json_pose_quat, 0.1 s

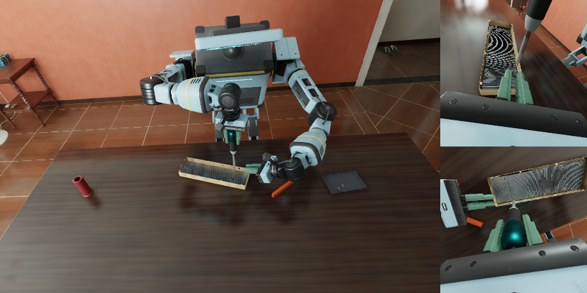R 498 -25 199, 1 0 -100, -27 -96 0, 34. L 541 32 73, -45 -79 -42, -87 49 1, 9. Base. Camera 1240 -22 887, -72 -5 -69, 0 100 -8
{"right": {"position": [0.498, -0.025, 0.199], "rotation": [0.000, 0.991, -0.135, 0.005], "gripper": 0.034}, "left": {"position": [0.541, 0.032, 0.073], "rotation": [0.465, 0.425, -0.729, 0.268], "gripper": 0.009}, "base": [0.000, 0.000, 0.000]}

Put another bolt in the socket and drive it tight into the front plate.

{"right": {"position": [0.497, -0.025, 0.200], "gripper": 0.020}, "left": {"position": [0.558, 0.025, 0.062], "rotation": [0.476, 0.404, -0.735, 0.263], "gripper": 0.010}}
